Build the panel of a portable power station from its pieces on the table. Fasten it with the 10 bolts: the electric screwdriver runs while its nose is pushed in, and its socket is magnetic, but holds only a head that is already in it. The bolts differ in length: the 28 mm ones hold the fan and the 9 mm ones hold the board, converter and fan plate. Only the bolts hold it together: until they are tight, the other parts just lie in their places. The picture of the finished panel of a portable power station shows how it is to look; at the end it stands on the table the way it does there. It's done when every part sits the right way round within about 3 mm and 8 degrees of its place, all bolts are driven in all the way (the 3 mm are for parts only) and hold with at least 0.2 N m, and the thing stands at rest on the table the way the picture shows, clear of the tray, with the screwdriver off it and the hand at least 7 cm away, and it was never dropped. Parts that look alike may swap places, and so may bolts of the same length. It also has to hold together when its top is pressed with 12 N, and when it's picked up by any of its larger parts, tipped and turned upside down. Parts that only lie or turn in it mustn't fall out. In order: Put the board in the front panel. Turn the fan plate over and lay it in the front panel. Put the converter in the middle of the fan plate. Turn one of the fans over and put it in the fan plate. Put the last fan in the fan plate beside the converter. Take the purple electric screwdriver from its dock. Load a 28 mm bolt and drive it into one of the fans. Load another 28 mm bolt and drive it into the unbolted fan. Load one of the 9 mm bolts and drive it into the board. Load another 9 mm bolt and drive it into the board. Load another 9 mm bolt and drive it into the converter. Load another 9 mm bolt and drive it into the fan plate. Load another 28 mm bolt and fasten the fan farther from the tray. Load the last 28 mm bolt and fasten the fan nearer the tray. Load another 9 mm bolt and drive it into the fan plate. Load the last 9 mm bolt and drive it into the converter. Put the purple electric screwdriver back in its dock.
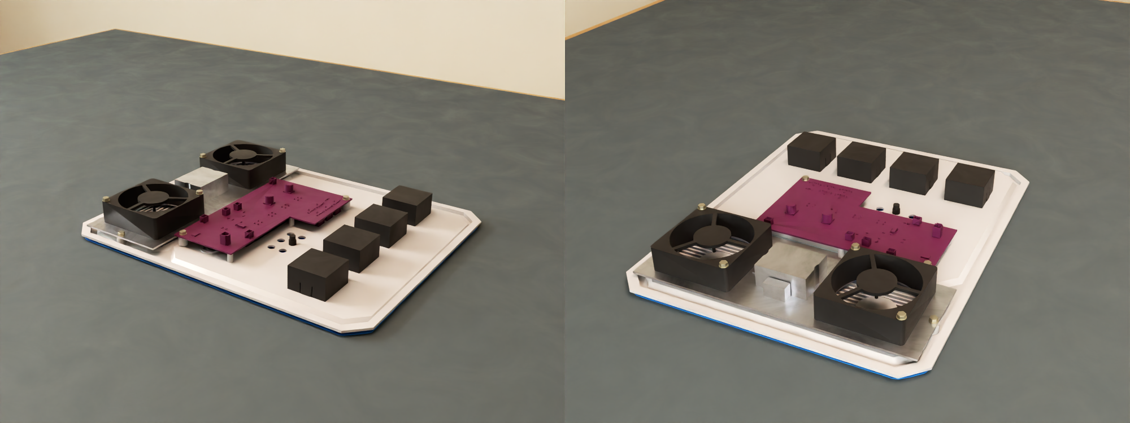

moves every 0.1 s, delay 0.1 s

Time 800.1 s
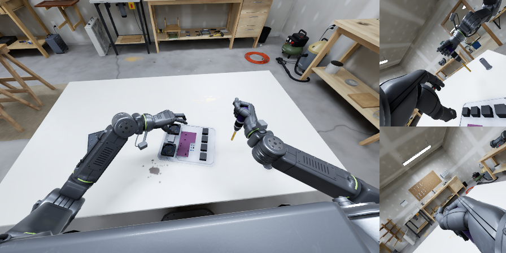C554 R543592336422509562562497578000t532555585i517531558m505529560r492526559l481525559e623592249 L493615326545586522423551462036t514482603i516430608m504437600r492466555l482467550e414613253 E494554

Lt503489471i500524496m500517469
Li499507499m501505485
Lt500500495i500504499m500501495
Rm500508483 Lt500500498
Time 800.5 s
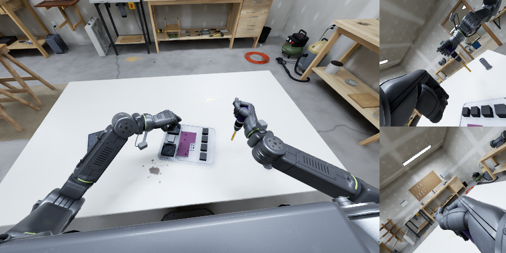C554 R543592336422509562562497578000t532555585i517531558m504529560r492526559l481525559e623592249 L493615326545586522423551462000t518463569i515458605m505463564r492466555l482467550e414613253 E494554

hold
Ri499506487
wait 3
L497500499
L488503498499497500500
L475507498497493501500
Rm501508483 L460512497496489501500
